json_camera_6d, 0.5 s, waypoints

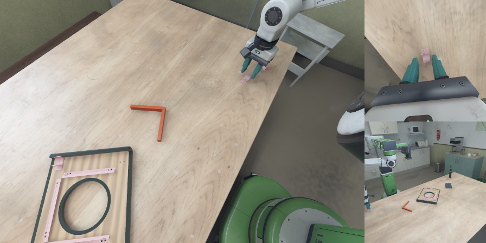R 264 -196 637, 0 46 89, -72 -61 31, 35. Base. Head -57 63. Camera 533, 0 -45 -89
{"arm": {"position": [0.264, -0.196, 0.637], "rotation": [-0.690, 0.644, -0.331, -0.724, -0.614, 0.315], "gripper": 0.035}, "base": [0.000, 0.000, 0.000], "head": [-1.000, 1.104]}

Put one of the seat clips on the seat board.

{"arm": {"position": [0.264, -0.183, 0.668], "rotation": [-0.690, 0.644, -0.331, -0.724, -0.614, 0.314], "gripper": 0.031}, "base": [0.000, 0.000, 0.000], "head": [-0.999, 1.104]}
